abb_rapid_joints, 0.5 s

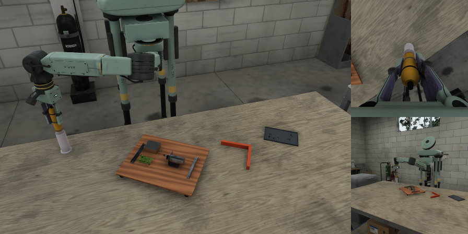R joints 10 110 85 102 70 90 -72, 445 -442 173, -1 -2 -100, -64 -77 2, 29. Torso joints 618. Base. Camera 1392 -207 779, -78 22 -58, 28 96 -1
MoveAbsJ [9.8,109.5,84.8,101.5,69.8,89.8,-72.5], vmax, fine, tool0;
g_MoveTo 28.9;
Set_torso [618.0];
Set_base [0.0,0.0,0.0];

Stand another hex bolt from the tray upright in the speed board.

MoveAbsJ [9.9,109.7,85.0,101.6,70.0,89.9,-72.6], vmax, fine, tool0;
g_MoveTo 55.2;
